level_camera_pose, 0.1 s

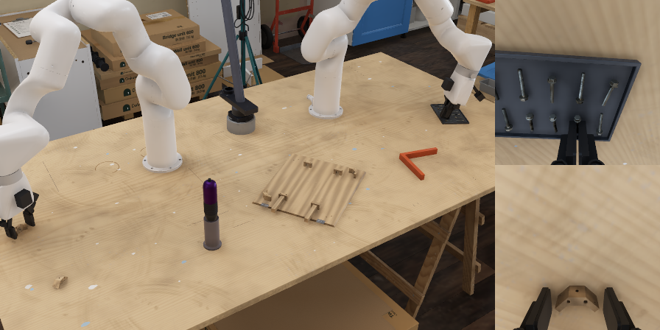R -607 956 1203, 0 100 0, 50 0 87, 54. L 711 952 1839, -26 97 -2, 10 0 -100, 2. Camera 983, 0 54 84, 100 0 0
R348739551500600500550500587054 L678738710474597498510500400002

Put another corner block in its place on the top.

R348739551500600500550500587014 L678738710474597498510500400000
